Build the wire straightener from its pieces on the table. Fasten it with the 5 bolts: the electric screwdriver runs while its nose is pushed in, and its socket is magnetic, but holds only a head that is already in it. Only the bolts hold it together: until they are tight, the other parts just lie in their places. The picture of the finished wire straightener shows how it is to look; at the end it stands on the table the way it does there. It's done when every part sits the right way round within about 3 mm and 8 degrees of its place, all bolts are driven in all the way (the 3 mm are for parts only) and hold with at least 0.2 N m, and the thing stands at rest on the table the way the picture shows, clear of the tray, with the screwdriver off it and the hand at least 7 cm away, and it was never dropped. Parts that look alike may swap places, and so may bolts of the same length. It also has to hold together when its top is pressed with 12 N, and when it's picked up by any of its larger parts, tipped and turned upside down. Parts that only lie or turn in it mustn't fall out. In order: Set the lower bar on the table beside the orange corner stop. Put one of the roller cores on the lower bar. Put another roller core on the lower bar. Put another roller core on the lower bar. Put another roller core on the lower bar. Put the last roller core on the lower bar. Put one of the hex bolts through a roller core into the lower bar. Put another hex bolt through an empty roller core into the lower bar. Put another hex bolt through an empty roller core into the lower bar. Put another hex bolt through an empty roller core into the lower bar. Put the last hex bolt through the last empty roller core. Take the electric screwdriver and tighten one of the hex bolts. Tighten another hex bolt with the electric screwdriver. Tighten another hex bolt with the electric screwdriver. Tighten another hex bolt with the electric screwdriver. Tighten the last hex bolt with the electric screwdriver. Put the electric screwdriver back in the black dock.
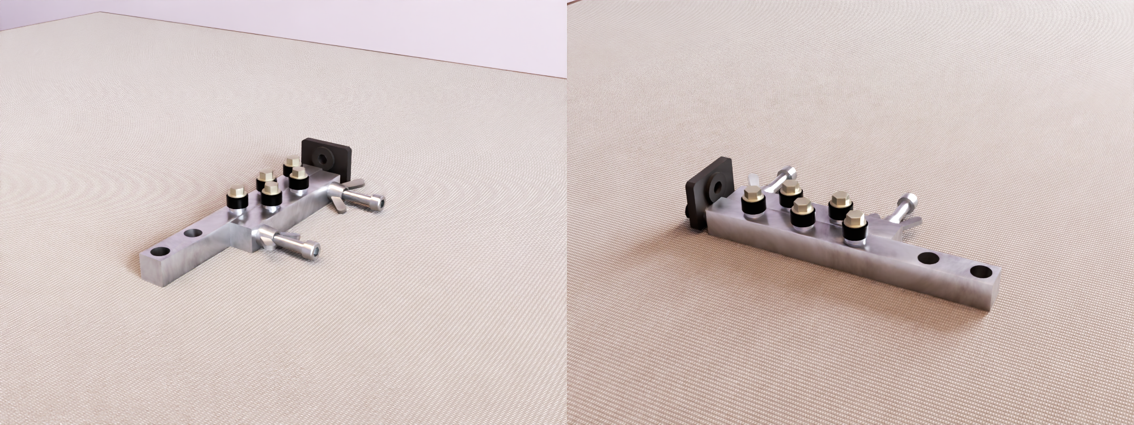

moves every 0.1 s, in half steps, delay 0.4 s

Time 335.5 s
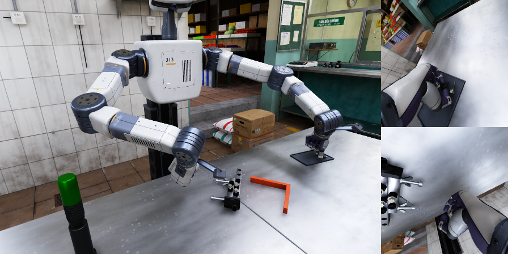C520 R501600416529537588444581484001t518535606i518559608m507543574r490540566l479539560e427546412 L636617471501600500470501405007t518469607i518437608m506456574r490460566l479461559e604540519

L500506500
L500500500
hold
hold
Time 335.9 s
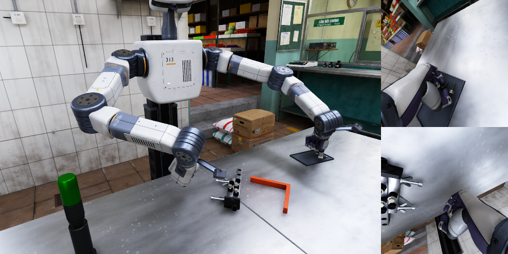C520 R501600416529537588444581484001t518535606i518559608m507543574r490540566l479539560e427546412 L637618471500600500470501405007t518469607i518437608m506456574r490460566l479461559e604540519

hold
Li499500500
hold
Lt500497500i500503500
Lt500498499i500502499
Lt500496498i501504498m500500497r500500498l500500498
Lt500495497i501506497r500500497
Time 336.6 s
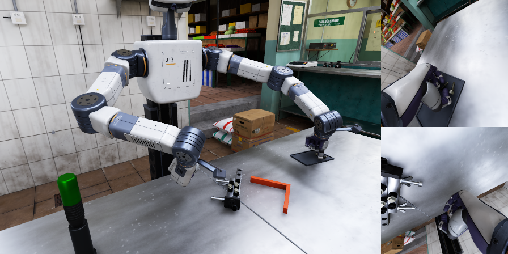C520 R501600416529537588444581484001t518535606i518559608m507543574r490540566l479539560e427546412 L637618471501600500470501405007t518468607i518437608m506456574r490460566l479461559e604540519

Li501505498m500500497r500500497l500500497
Lt500497499m500500497r500500497
Lt500497500i500502500m500500497r500500497l501499498
Lt500500501i500500501m500500497r500500497l501499498
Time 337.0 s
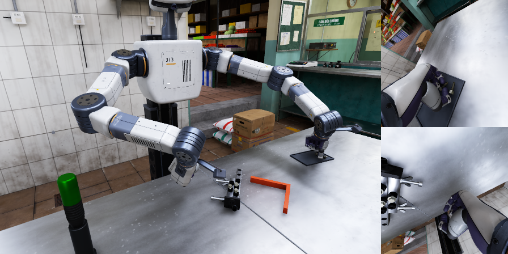C520 R501600416529537588444581484001t518535606i518559608m507543574r490540566l479539560e427546412 L637618471500600500470501405000t518464605i519442606m506456572r490460564l479461558e604540519

Lt500499501i500501501m500500497r500499497l500500498
Lt500499500i500502500m500500497l500500498
Lm500499499r500499499l500499499
Lt500498500r500499500
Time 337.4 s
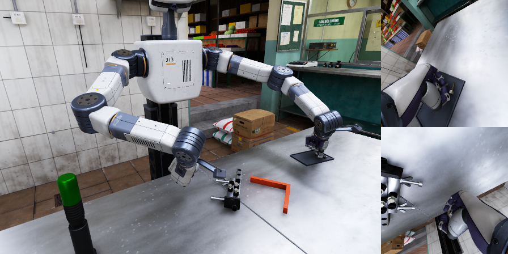C520 R501600416530537588444581484001t518535606i518559608m507543574r490540566l479539560e427546412 L637618471501600500470501405000t518461604i519444606m507456568r490460561l479460555e604540519

Lm500500501l500500501
Li500502500
Lt500498499
Lt500497499i500503499
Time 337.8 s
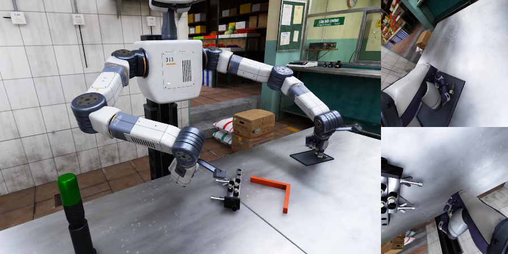C520 R501600416530537588444581484001t518535606i518559608m507543574r490540566l479539560e427546412 L637618471501600500470501405000t518461605i519445606m507456566r490459559l479459553e604540519

Lm500500499r500500499l500500499
hold
Li501504498m500499499r500499499l500499499
Lt501496498i501505498m500499498r500499499l500499499
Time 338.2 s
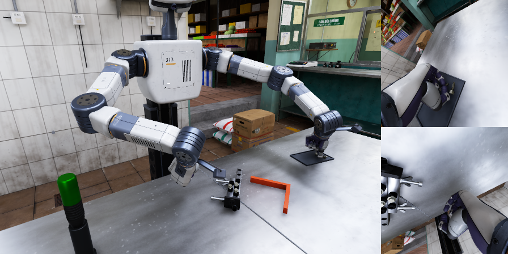C520 R501600416530537588444581484001t518535606i518559608m507543574r490540566l479539560e427546412 L637618471501600500470501405000t518461605i519445607m507456567r490458559l478460554e604540519

Lr500499498l500499499
Lm500500498l500500499
hold
Ll500500499
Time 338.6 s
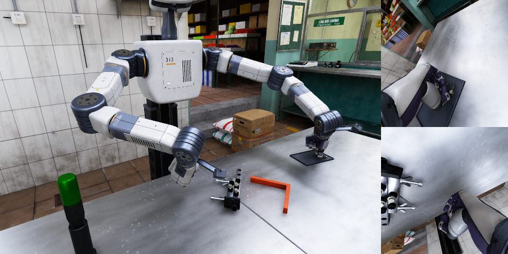C520 R501600416530537588444581484001t518535606i518559608m507543574r490540566l479539560e427546412 L637618471501600500470501405000t518461605i519445607m507455565r490458558l478459553e604540519

hold
hold
hold
Lr500499499
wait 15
L499480498t500496499
L497452495496500502500
L482434487481502506500i501504498
L459434479463502511500
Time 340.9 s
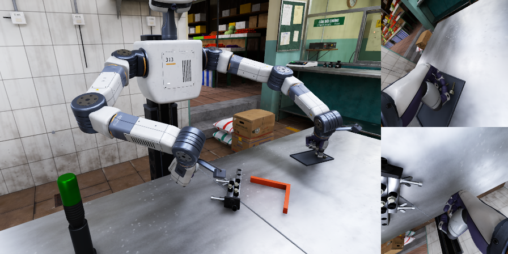C520 R501600416530537588444581484001t518535606i518559608m507543574r490540566l479539560e427546412 L637618471501600500470501405000t518461605i519445607m507455563r490457556l478458551e604540519

L439442472454500516500t500497498
L426454465456496520500
L417466457461494524500
L414472447463492525500
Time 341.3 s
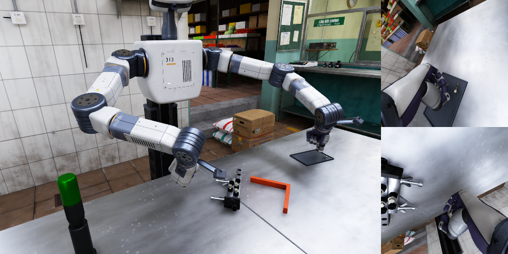C520 R501600416530537588444581484001t518535606i518559608m507543574r490540566l479539560e427546412 L634608469498600491469491405000t518461606i519445607m507455563r490457556l478458551e608534528

L413480445467490527500
L412486448471492530500i500503498
L407490447474490532500
L403492448480486534500
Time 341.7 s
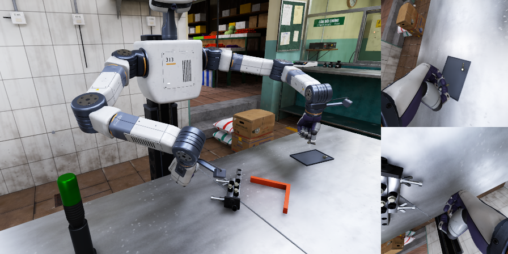C520 R501600416530537588444581484001t518535606i518559608m507543574r490540566l479539560e427546412 L617599460485591461476458412000t518461606i519445607m507455563r490456556l478458551e610533537

L401494449485484536500
L404498450488484536500
L406500449492480539500
L407500448494478540500
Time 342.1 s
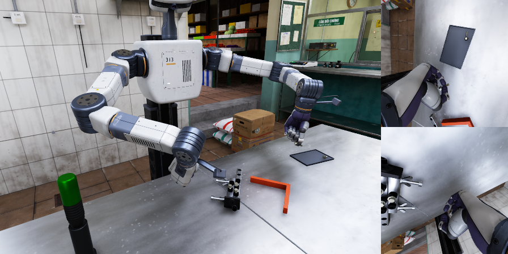C520 R501600416529537588444581484001t518535606i518559608m507543574r490540566l479539560e427546412 L597595448471576442493438422000t518461606i519445607m507455563r490456556l478458551e609537536

L408500446498478542500e481530465
L411500446501476543500
L413500450506476545500
L412504453510476547500
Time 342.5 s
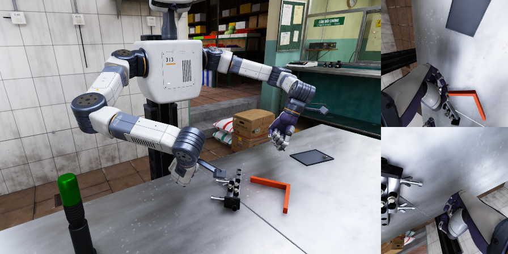C520 R501600416529538588444581484001t518535606i518559608m507543574r490540566l479539560e427546412 L577594437461563432521434427000t517461606i519445607m507455563r490457556l478458551e606543530

L414508452513474548500
L416510451514474547500
L419514453518474545500
L421520457521474543500
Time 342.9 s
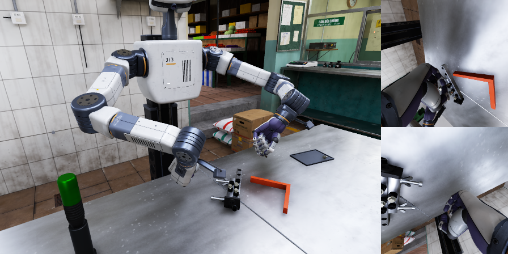C520 R501600416529538588444581484001t518535606i518559608m507543574r490540566l479539560e427546412 L557593425456551427552448432000t517461606i519445607m507455563r490456556l478458551e601551522

L436528467522476536500
L452532476518480529500
L474536487510488518500
L489538497504494507500
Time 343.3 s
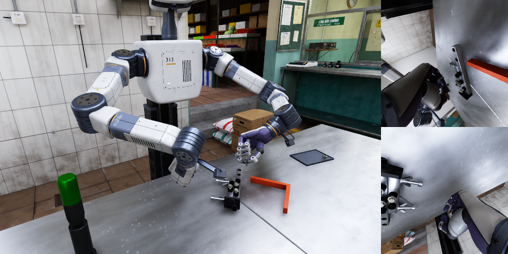C520 R501600416529538588444581484001t518535606i518559608m507543574r490540566l479539560e427546412 L539595415454545424577479440000t518461606i519445607m507455563r490456556l478458551e592561514

L499526498
L500512500
hold
hold
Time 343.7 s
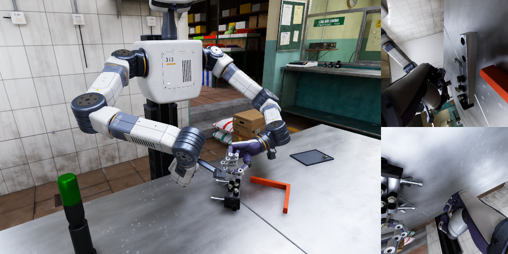C520 R501600416529537588444581484001t518535606i518559608m507543574r490540566l479539560e427546412 L531603411455546424586500449000t518461606i519445607m507455563r490456556l478458551e586567512

hold
hold
hold
hold
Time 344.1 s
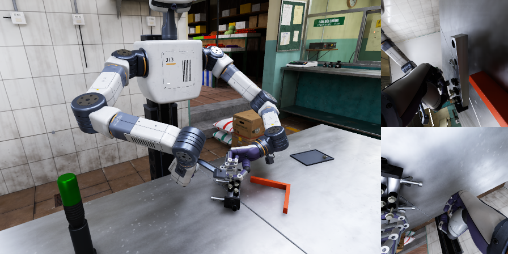C520 R501600416529537588444581484001t518535606i518559608m507543574r490540566l479539560e427546412 L530605411455546423586500450000t518461606i519445607m507455563r490456556l478458551e585568512

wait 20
Lt501497499
hold
hold
Lt500496498i501504497
hold
hold
hold
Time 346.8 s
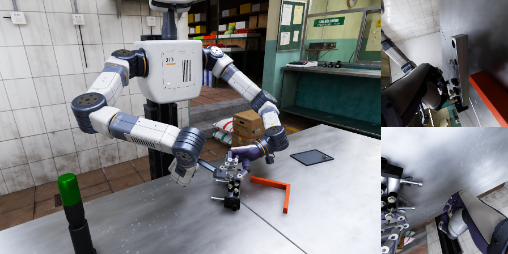C520 R501600416529537588444581484001t518535606i518559608m507543574r490540566l479539560e427546412 L530605411455546423586500450000t518461606i519445607m507455563r490457556l478458551e585567512

hold
hold
hold
hold
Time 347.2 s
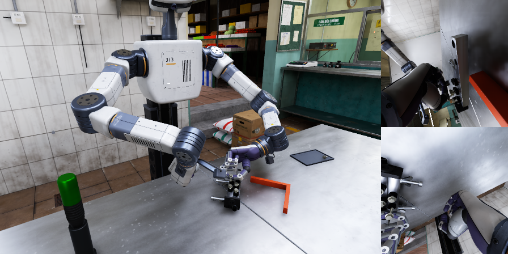C520 R501600416529537588444581484001t518535606i518559608m507543574r490540566l479539560e427546412 L530605411455546423586500450000t518461606i519445607m507455563r490457556l478458551e585567512

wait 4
L501500502
L503502505502500499500
L504506507504500498500
L506506506504500498500
L505506504
L503506505502500499500
L502506504
L501504502
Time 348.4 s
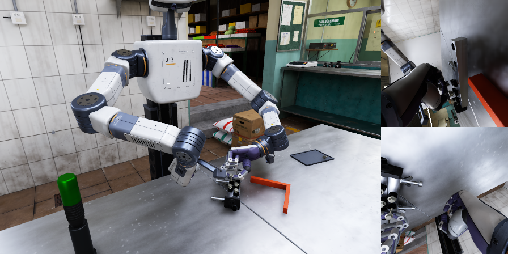C520 R501600416530537588444581484001t518535606i518559608m507543574r490540566l479539560e427546412 L531606412456548424586500450000t518461606i519445607m507455563r490456556l478458551e586567512

hold
L500502500
hold
L500504500
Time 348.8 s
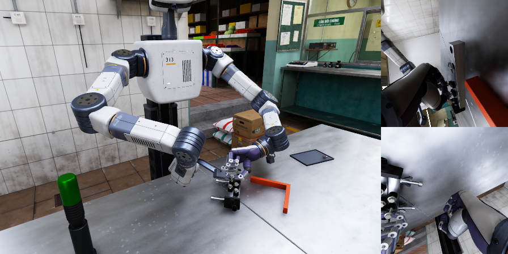C520 R501600416529537588444581484001t518535606i518559608m507543574r490540566l479539560e427546412 L532607412456549425586500450000t518461606i519445607m507455563r490456556l478458551e586567513

hold
L499502498
hold
L501502497
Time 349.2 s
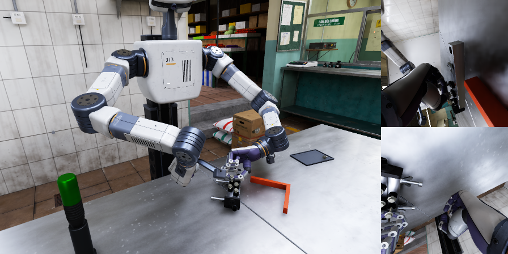C520 R501600416530537588444581484001t518535606i518559608m507543574r490540566l479539560e427546412 L532607412456549424586500450000t517461606i519445607m507455563r490457556l478458551e586567513

L501502497498500501500
L501502497496500502500
L500502500493500504500
L501500502489500506500
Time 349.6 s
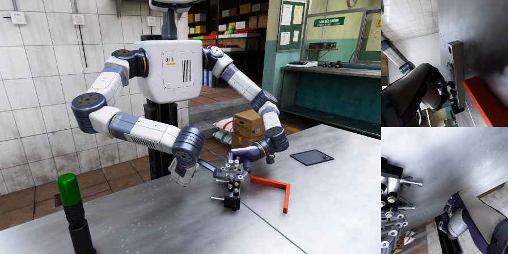C520 R501600416529537588444581484001t518535606i518559608m507543574r490540566l479539560e427546412 L532608412456549425586500450000t517461606i519445607m507455563r490457556l478458551e586567513

L502500504488500507500
L502502504488500507500
L502502504489500506500
L502502504491500505500
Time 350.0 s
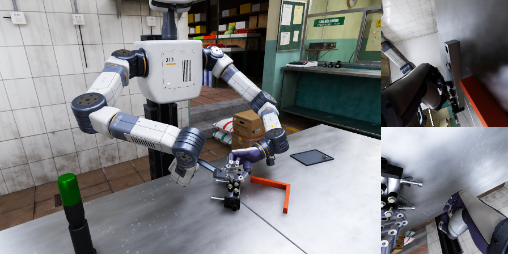C520 R501600416529537588444581484001t518535606i518559608m507543574r490540566l479539560e427546412 L532608412455544422586500450000t517461606i519445607m507455563r490456556l478458551e585569514

L501500502495500503500
hold
hold
Lt501496498
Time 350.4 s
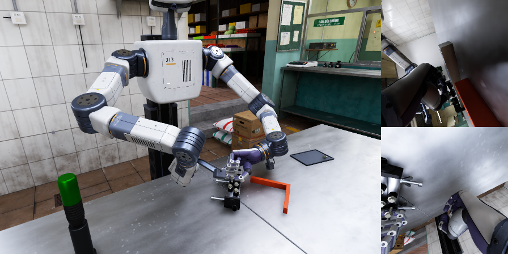C520 R501600416530537588444581484001t518535606i518559608m507543574r490540566l479539560e427546412 L532608413453536419586500450000t517461606i519445607m507455563r490456556l478458551e584572516

hold
hold
Li501504498
hold
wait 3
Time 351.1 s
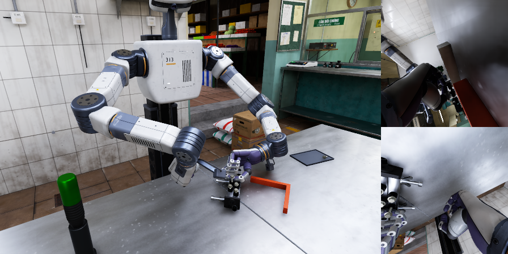C520 R501600416530537588444581484001t518535606i518559608m507543574r490540566l479539560e427546412 L532608413453535419586500449000t518461606i519445607m507455563r490456556l478458551e584572516

hold
hold
hold
hold
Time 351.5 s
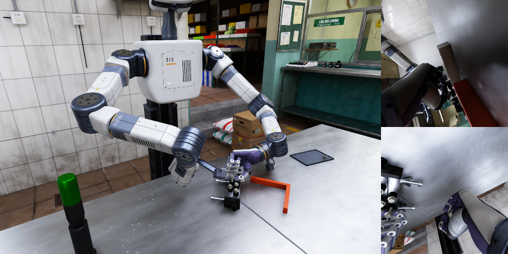C520 R501600416529537588444581484001t518535606i518559608m507543574r490540566l479539560e427546412 L532608413453535419586500449000t518461606i520445607m507455563r490456556l478458551e584572516

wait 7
Lt501496498
hold
hold
hold
hold
hold
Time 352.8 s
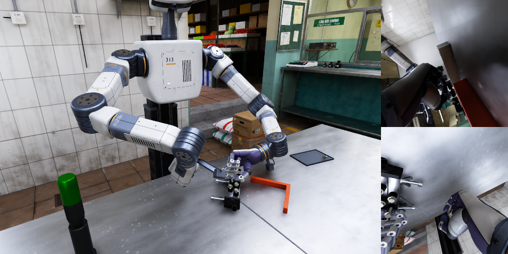C520 R501600416529537588444581484001t518535606i518559608m507543574r490540566l479539560e427546412 L532608413453535419586500449000t518461606i520445607m507455563r490456556l478458551e584572516

Li500504498
hold
hold
hold
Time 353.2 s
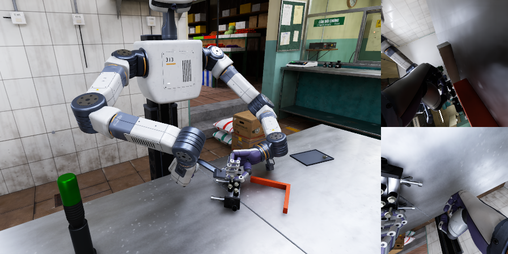C520 R501600416529537588444581484001t518535606i518559608m507543574r490540566l479539560e427546412 L532608413453535419586500449000t518461606i520445607m507455563r490456556l478458551e584572516

Lt501497499r500501500l501500500
L500502500i500503499m500500501r500501501l501500501
L500504500t500498499i500502499m500500502r500501502l501501502
Lm500500503r500501503
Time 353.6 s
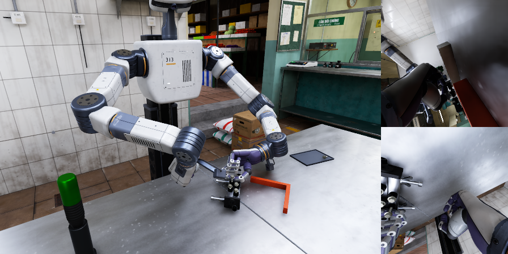C520 R501600416529537588444581484001t518535606i518559608m507543574r490540566l479539560e427546412 L532608413453535419586500449000t518461606i519445607m507455563r490456556l478458551e584572516

L499502498m500501503l500501502
L500502500t500499499m500501503r500501502l500500502
L500502500i500501499r500501502l500500502
Lm500500502
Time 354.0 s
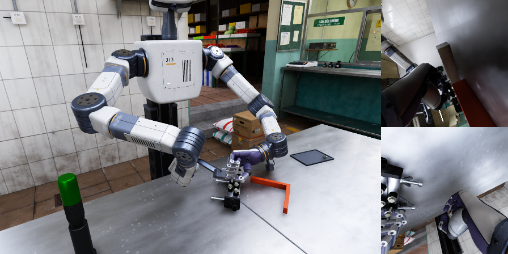C520 R501600416529537588444581484001t518535606i518559608m507543574r490540566l479539560e427546412 L532608413453535419586500449000t518461606i519445607m507456565r490458558l479459553e583573516

Lt500499500r500500501
Li500501500r500500501l501501501
Lm500500501
hold
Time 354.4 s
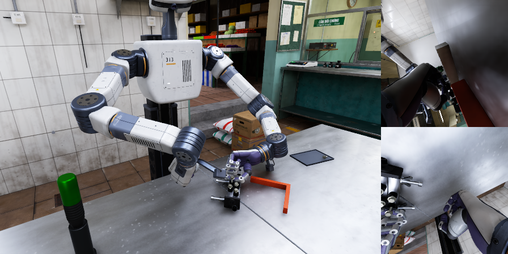C520 R501600416530537588444581484001t518535606i518559608m507543574r490540566l479539560e427546412 L532609413453535419586500450000t518461606i519445607m507457568r490459560l478460555e583573516

hold
hold
Lr500500501
Lm500500501
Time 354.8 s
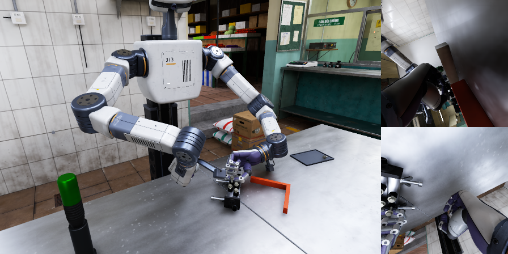C520 R501600416529537588444581484001t518535606i518559608m507543574r490540566l479539560e427546412 L532609413453535419586500449000t518461606i519445607m507457569r490459561l479460556e583573516

hold
hold
hold
hold
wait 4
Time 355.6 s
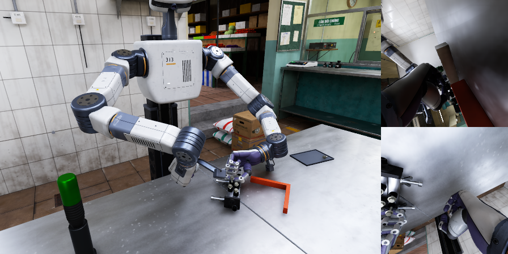C520 R501600416530537588444581484001t518535606i518559608m507543574r490540566l479539560e427546412 L532609413453535419586500449000t518461606i519445608m507457570r491459562l479461556e583573516

hold
hold
hold
hold
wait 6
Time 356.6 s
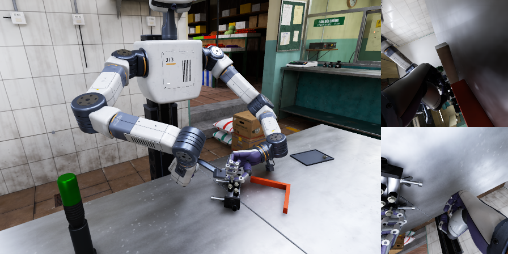C520 R501600416529537588444581484001t518535606i518559608m507543574r490540566l479539560e427546412 L532609413453535419586500449000t518461606i519445608m507457570r491459562l479461556e583573516

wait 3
Lt500499500i500501500
L498498501t500502500i500498500
Lt500503500i500497500
L500500500
Lm500500502r500500502l500500502
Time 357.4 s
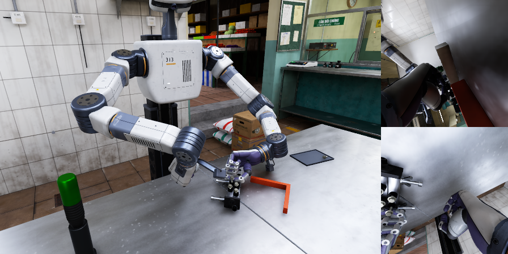C520 R501600416529537588444581484001t518535606i518559608m507543574r490540566l479539560e427546412 L532609413453535419586500449000t518461606i519445608m507457570r491459562l479461556e583573516

Lt500502500i499498500m500500503
Lt500502500
Lm499500502r500500502l500500502
Li500499500
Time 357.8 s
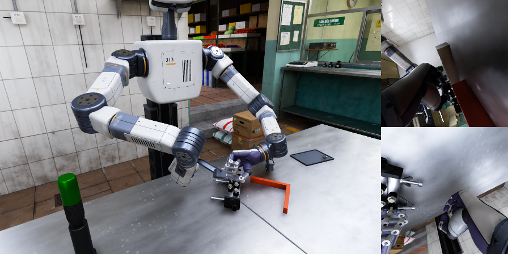C520 R501600416529537588444581484001t518535606i518559608m507543574r490540566l479539560e427546412 L532608413453535419586500449000t518464606i519442608m507457570r491459562l479461556e583573516

Lt500505501i499495500
hold
Lt500504500
Li500499500
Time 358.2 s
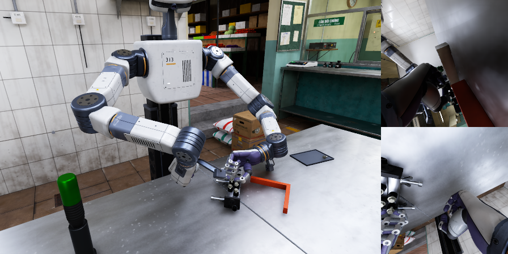C520 R501600416529537588444581484001t518535606i518559608m507543574r490540566l479539560e427546412 L532608413453535419586500449002t518466606i518440608m506457573r491459565l479461559e583573516

hold
hold
hold
hold
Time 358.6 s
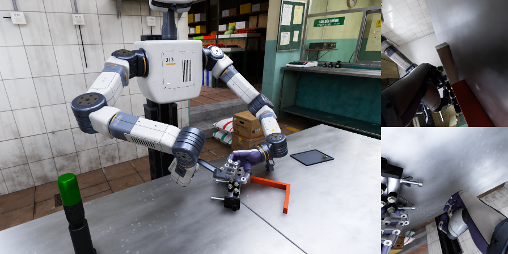C520 R501600416529537588444581484001t518535606i518559608m507543574r490540566l479539560e427546412 L532608413453535419586500449010t518471606i518435608m506457574r491459566l479461559e583573516

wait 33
L500498500
L499478503
L499458503497502499500
L506460503489506488500
L515476506478510476500
L521484509468516467500
L525488512465518465500
L530490513465520462500
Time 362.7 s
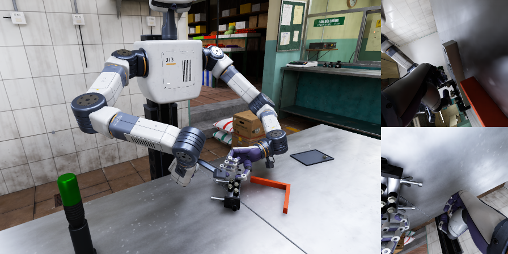C520 R501600416530537588444581484001t518535606i518559608m507543574r490540566l479539560e427546412 L532603413452534419586498449010t518471606i518435608m506457574r491459566l479461559e586570517

L531492515465520462500
L533494514468520463500
L536496515468520463500
L538496515467522461500
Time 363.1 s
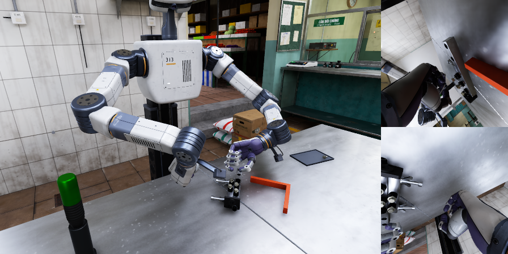C520 R501600416530537588444581484001t518535606i518559608m507543574r490540566l479539560e427546412 L537599415451527417575465444010t518471606i518435608m506457574r491459566l479461559e591566520

L537498518467522461500t500501500i500499500
L540500519470522462500
L543502520472524461500
L546500518472524461500
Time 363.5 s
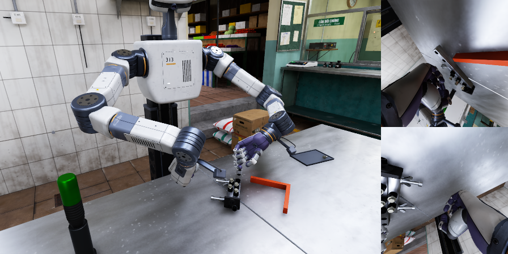C520 R501600416530537588444581484001t518535606i518559608m507543574r490540566l479539560e427546412 L544598418445521419552433447010t518471606i518435608m506457574r491459566l479461559e596562524

L547498520472524461500
L548498521473526460500
L547500522475526459500
L547502520475526459500
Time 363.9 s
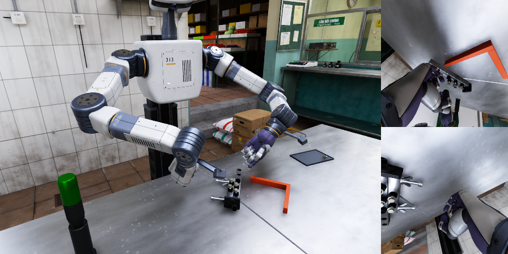C520 R501600416530537588444581484001t518535606i518559608m507543574r490540566l479539560e427546412 L552598423437520425521411458011t518472606i518434608m506457574r491459566l479461559e600558530

L551502518475528459500
L555500520478530460500
L555500525480530461500
L557502528481530458500
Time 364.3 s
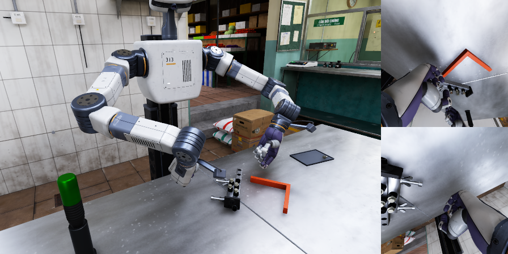C520 R501600416530537588444581484001t518535606i518559608m507543574r490540566l479539560e427546412 L562598427430526433487404476011t518472606i518434608m506457574r491459566l479461559e604554536

L556502531483530457500
L556502531486532458500
L557502528486532458500
L556504526488532458500
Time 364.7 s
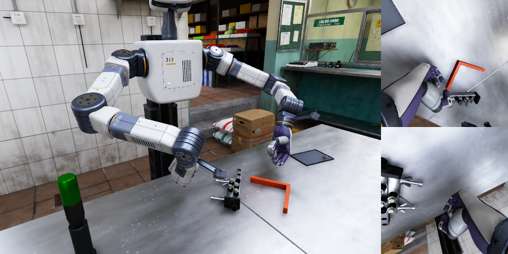C520 R501600416530537588444581484001t518535606i518559608m507543574r490540566l479539560e427546412 L574599432426538444456410498011t518472606i518434608m506457574r491459566l479461559e606550543

L556506526490532457500
L558508527490532457500
L563508531492532456500
L564506533496532456500
